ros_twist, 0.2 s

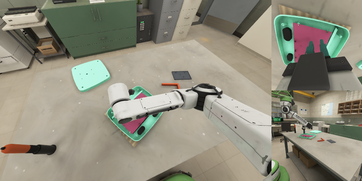R 697 170 839, 0 0 -100, 61 79 0, 24. Base. Head -20 56. Camera 509 171 1360, 52 -19 -83, -34 -94 0

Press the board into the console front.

twist: {linear: {x: -0.021, y: -0.073, z: 0.005}, angular: {x: 0.01, y: 0.01, z: -1.22}}
gripper: {position: 0.024}
cmd_vel: {linear: {x: 0.000, y: 0.000}, angular: {z: 0.00}}
head: {pan: 0.00, tilt: 0.00}
